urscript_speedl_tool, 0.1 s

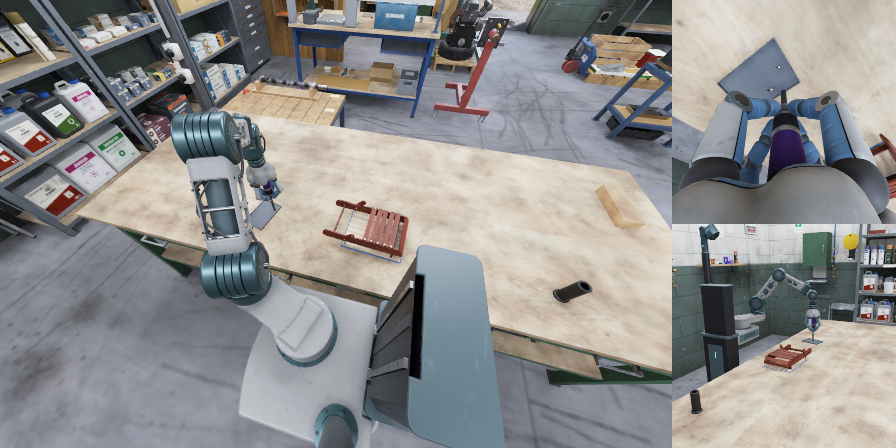R -269 658 627, 1 100 2, 96 -1 -27, 20, tips 0 -19 155, 19 0 155, 0 20 155, -19 0 154. Base. Head -75 54. Camera 776, 0 81 59, 100 0 0

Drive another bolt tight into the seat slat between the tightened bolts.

speedl(in_tool([0.001, 0.000, -0.010, 0.00, 0.00, 0.00]), a=5)
rq_move(247)
set_thumb([0.000, 0.000, 0.009])
set_index([0.008, 0.000, 0.010])
set_middle([0.000, 0.000, 0.000])
set_ring([0.000, 0.000, 0.010])
set_base([0.000, 0.000, 0.00])
set_head([0.00, 0.00])
